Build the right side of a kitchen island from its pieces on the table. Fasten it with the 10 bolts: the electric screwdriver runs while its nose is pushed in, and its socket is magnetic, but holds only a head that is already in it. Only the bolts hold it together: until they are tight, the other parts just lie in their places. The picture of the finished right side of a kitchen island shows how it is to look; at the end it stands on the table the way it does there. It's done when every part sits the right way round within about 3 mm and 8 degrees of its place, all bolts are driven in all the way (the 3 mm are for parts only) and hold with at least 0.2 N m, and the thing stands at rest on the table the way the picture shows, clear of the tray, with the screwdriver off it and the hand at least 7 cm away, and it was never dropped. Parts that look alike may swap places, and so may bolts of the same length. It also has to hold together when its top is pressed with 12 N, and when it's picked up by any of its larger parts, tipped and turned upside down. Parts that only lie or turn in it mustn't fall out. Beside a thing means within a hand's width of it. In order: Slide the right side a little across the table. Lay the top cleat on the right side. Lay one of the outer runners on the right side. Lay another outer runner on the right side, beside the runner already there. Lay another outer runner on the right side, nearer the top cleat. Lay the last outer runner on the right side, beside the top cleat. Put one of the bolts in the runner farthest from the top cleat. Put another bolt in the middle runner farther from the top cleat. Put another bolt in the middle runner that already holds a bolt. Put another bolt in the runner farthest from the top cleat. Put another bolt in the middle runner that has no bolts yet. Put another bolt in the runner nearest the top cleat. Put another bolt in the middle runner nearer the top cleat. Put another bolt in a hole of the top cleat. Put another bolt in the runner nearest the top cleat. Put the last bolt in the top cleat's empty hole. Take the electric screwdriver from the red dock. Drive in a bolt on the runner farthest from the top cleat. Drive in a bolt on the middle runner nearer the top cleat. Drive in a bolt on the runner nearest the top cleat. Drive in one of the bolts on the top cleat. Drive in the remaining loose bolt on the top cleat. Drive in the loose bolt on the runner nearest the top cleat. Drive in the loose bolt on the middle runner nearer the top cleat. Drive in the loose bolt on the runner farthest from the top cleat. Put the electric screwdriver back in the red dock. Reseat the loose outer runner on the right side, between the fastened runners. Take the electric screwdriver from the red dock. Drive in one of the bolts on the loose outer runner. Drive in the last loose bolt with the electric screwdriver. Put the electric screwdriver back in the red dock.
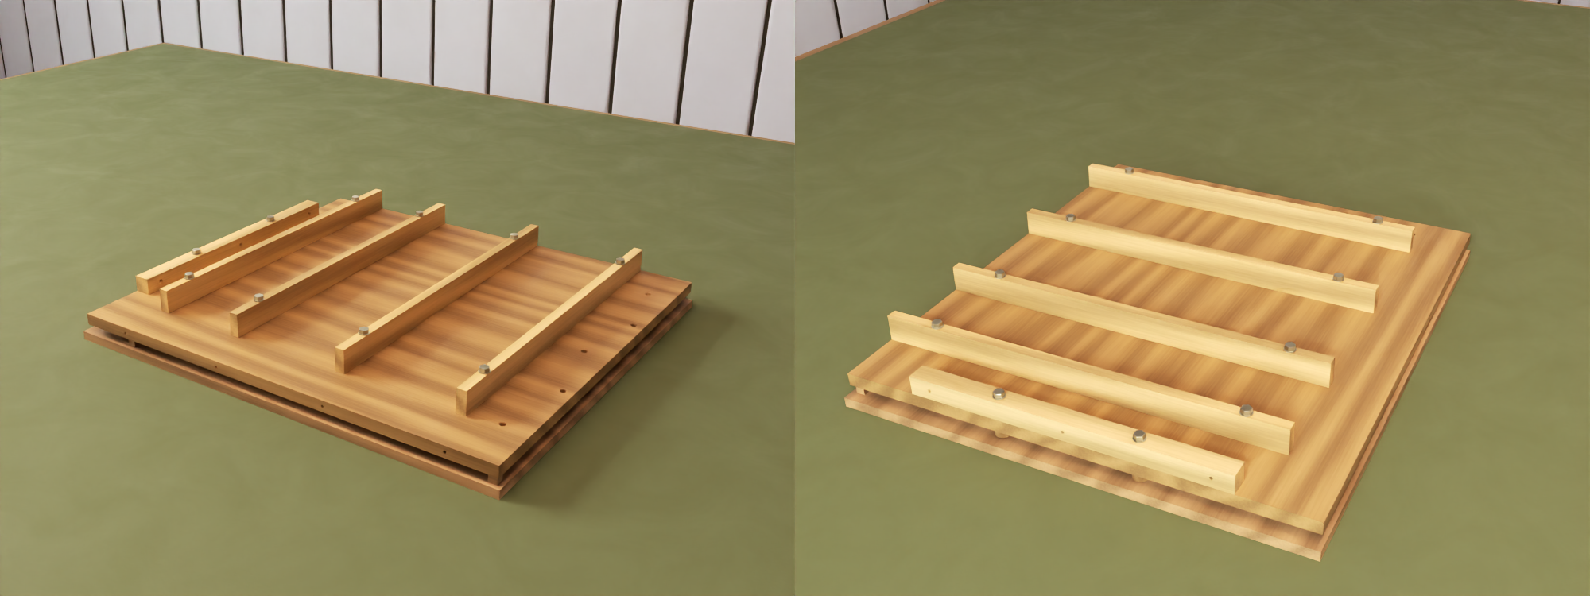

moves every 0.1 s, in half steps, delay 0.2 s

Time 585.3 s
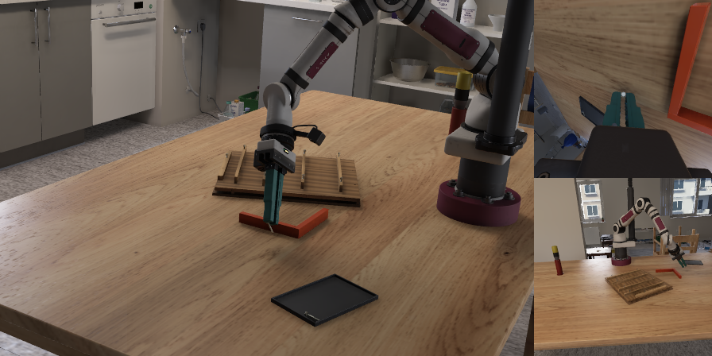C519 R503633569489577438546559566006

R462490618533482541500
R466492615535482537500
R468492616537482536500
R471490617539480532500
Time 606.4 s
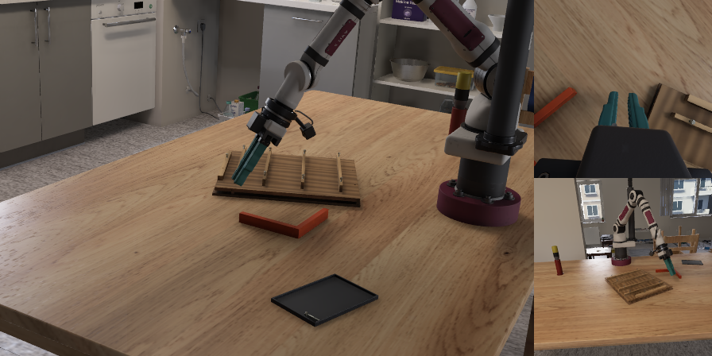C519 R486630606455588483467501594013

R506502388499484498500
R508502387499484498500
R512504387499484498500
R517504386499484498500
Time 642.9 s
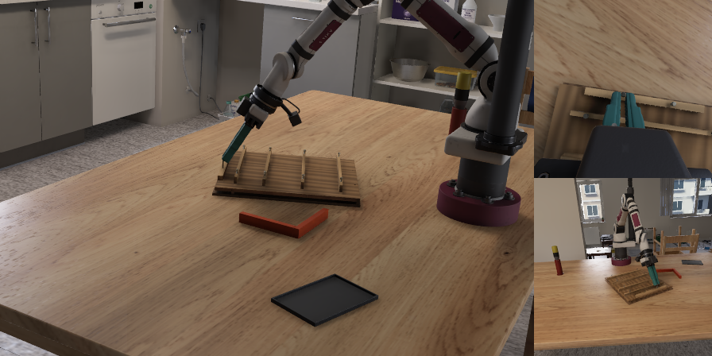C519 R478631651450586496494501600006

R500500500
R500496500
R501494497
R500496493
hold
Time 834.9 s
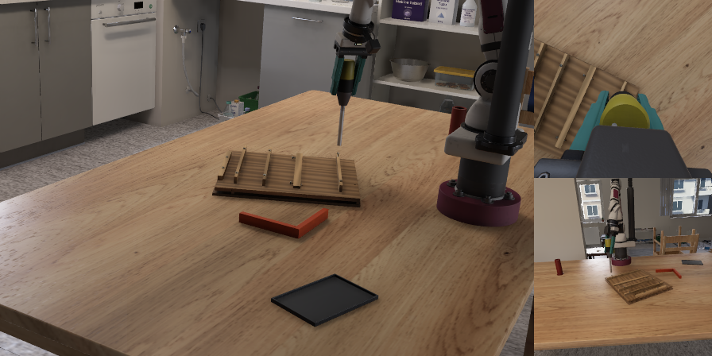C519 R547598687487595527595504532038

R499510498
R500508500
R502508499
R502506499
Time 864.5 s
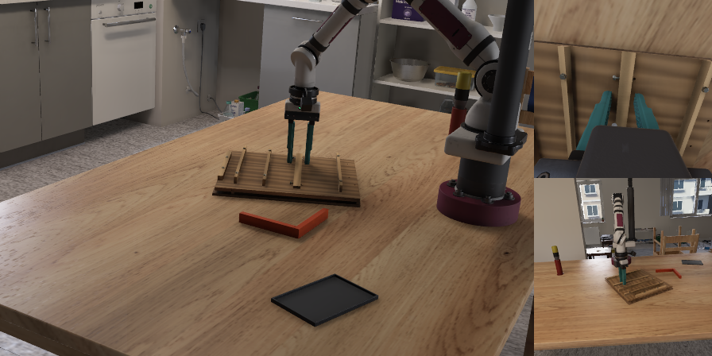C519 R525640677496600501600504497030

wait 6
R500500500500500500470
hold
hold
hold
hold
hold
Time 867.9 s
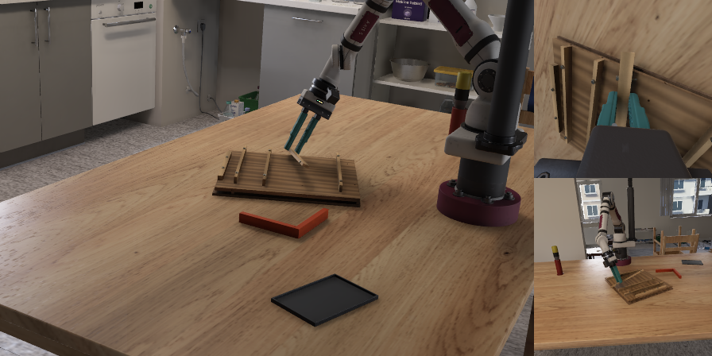C519 R517635684450585482585552511015

R480498529489482547500
R480494532489482554500
R482490535489482558500
R483490534489482558500
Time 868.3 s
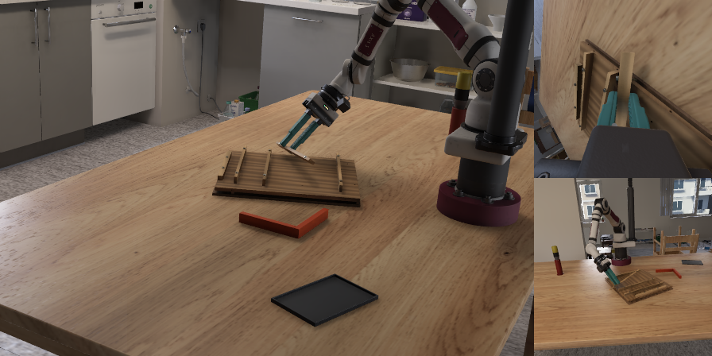C519 R512634690429563468562577515015

R488492533487482555500
R493498530490484549500
R498506523491488539500
R501516513494494528500
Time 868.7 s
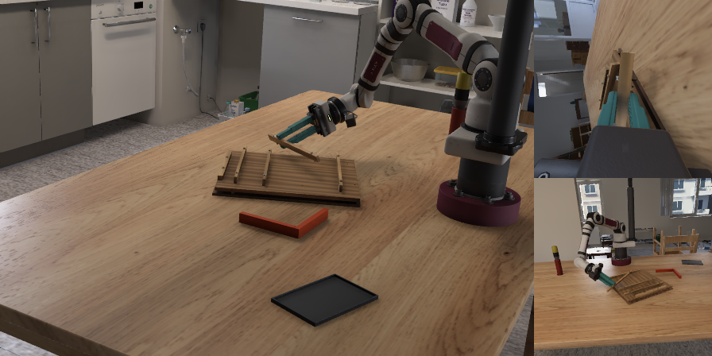C519 R508631696416529454526596513015

R501520506496496517500
R501520502
R500516500
R500512500
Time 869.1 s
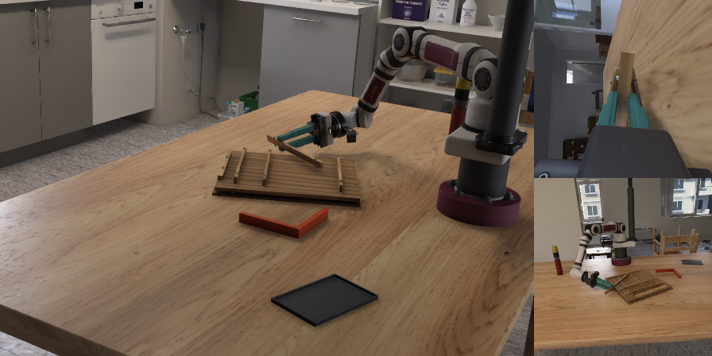C519 R508633698415516450512599511015

hold
R499504498
hold
hold
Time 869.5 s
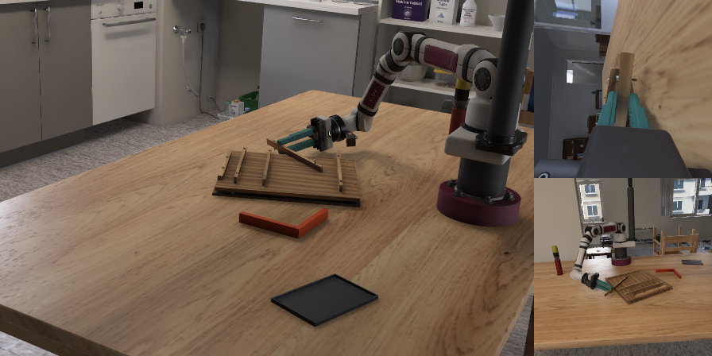C519 R508635698415516450513599511015

R500502500
hold
hold
hold
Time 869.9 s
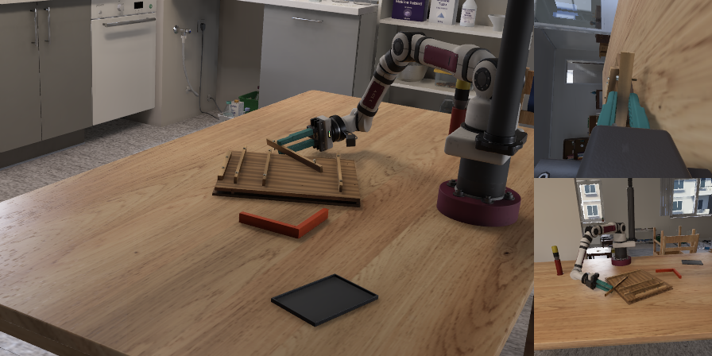C519 R508635698415516450513599510015

hold
R500502500500500500515
R500502500500500500510
hold
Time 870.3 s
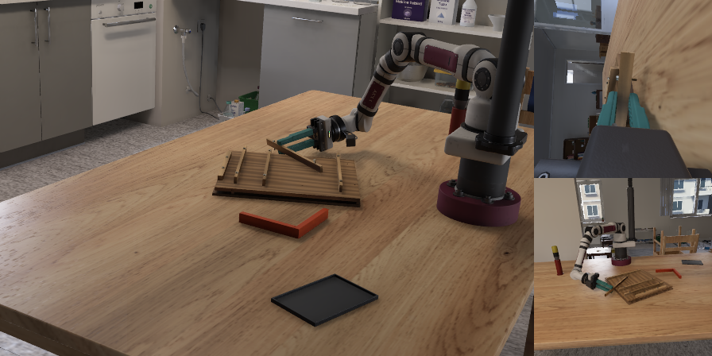C519 R508635698415516450513599510015

hold
hold
hold
hold
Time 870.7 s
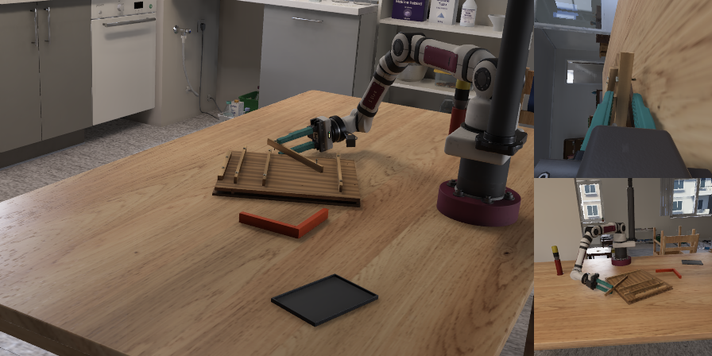C519 R508635698415516450513599510025

hold
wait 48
R500500500500500500503
hold
R504500502
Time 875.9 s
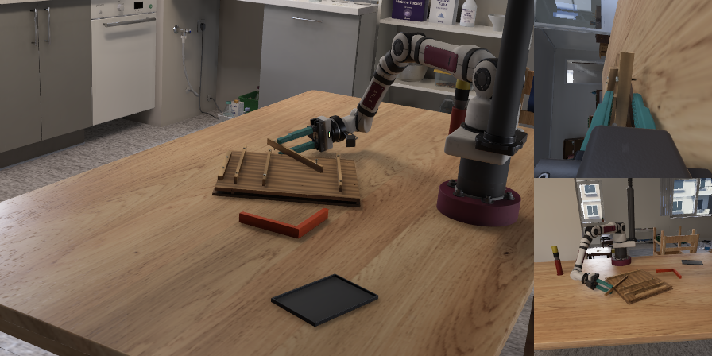C519 R508635698415516450513599510025

R508500505500500500495
R511500507
R514492508
R515484509
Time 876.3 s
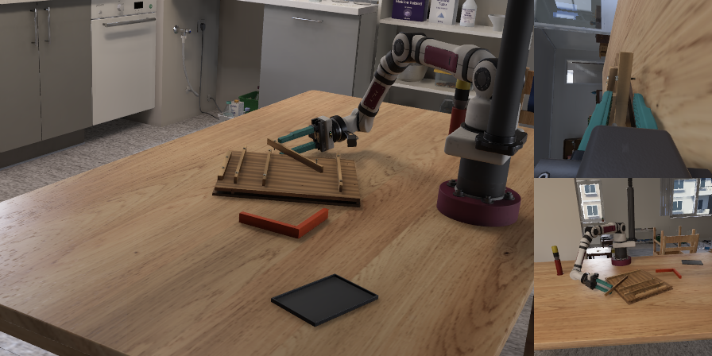C519 R509635699415516450513599510023

R513474506502500496500
R512466500505500492500
R508464490511498484500
R506468480516498473500
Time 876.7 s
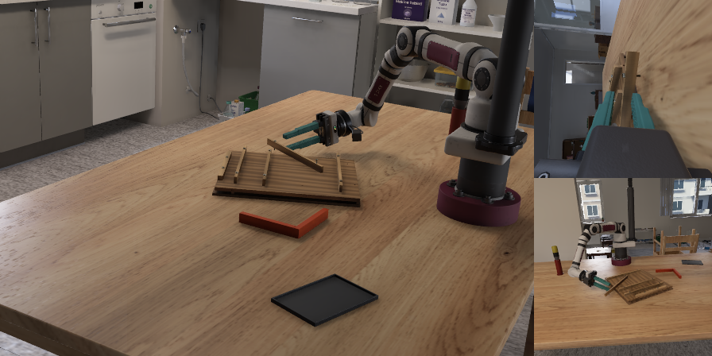C519 R512630700415519451515598512023

R506478468521498461500
R511486460524498452500
R513494457528496447500
R518500456531496443500
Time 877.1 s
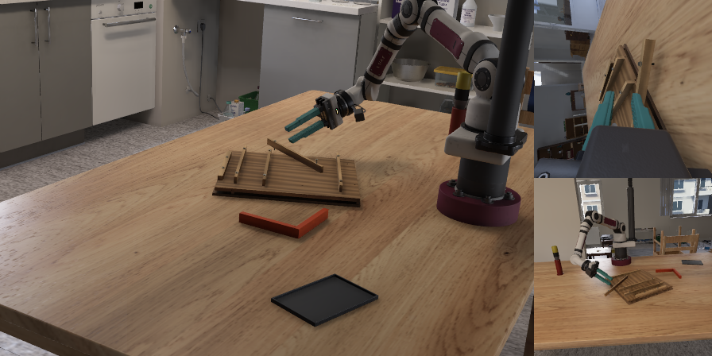C519 R514627694424546455539589525023

R519504458531496443500
R518504461530498446500
R516504464529498449500
R514504470528500454500
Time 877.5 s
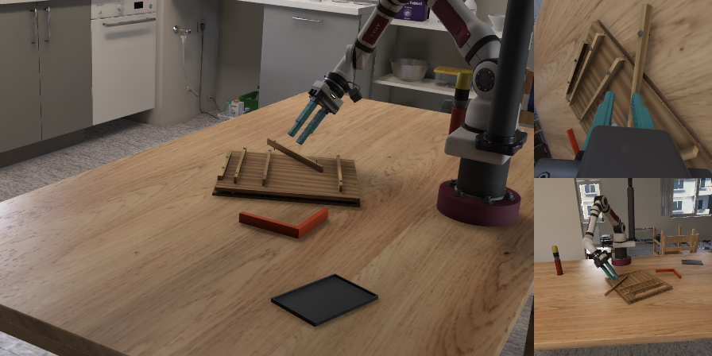C519 R520629686449580468568560542023

R513508471526500458500
R511510472524498459500
R510510475523498462500
R507508481520500468500
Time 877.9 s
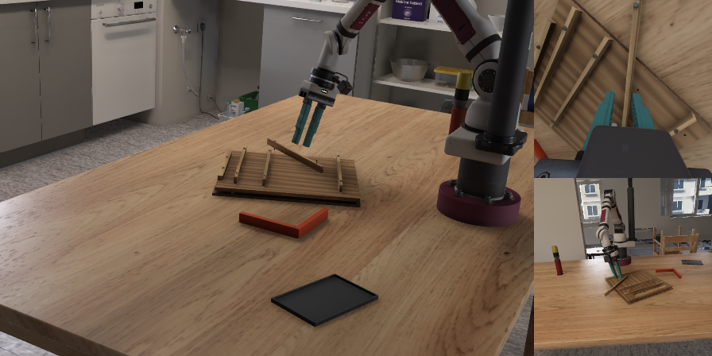C519 R524631681477596485581528551023

R507508489517502478500
R504506495512500485500
R502504496506500491500
hold
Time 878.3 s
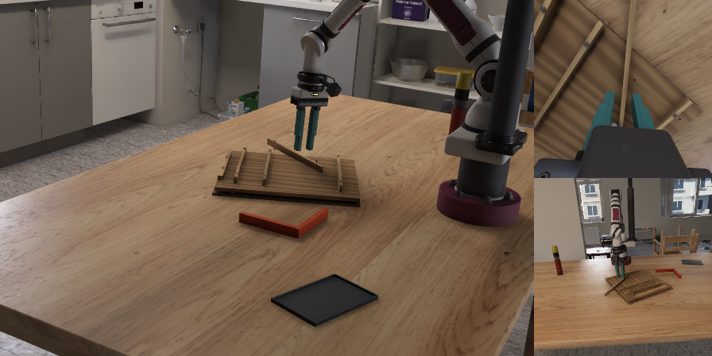C519 R526632679494600497584507553023

hold
hold
hold
hold
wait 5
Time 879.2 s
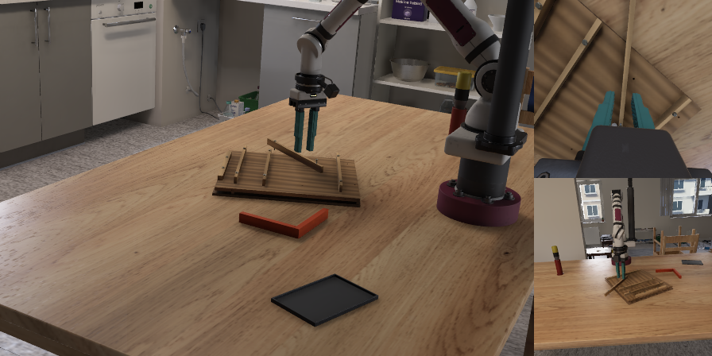C519 R527632678496600498585505553023

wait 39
R500502500
R500510500
R500520500
R501526502
R501526502
R503520501
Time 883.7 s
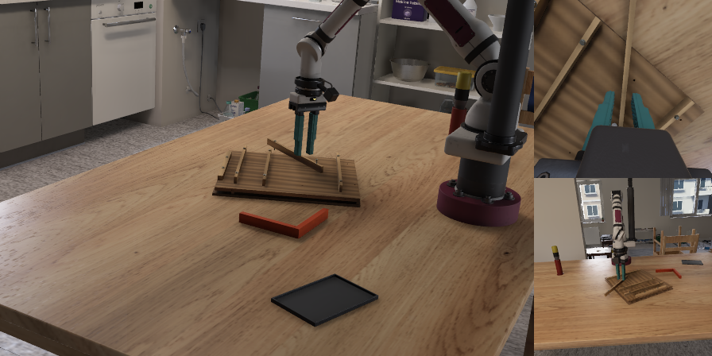C519 R527636679496600498585505553023

R500512500
hold
hold
hold
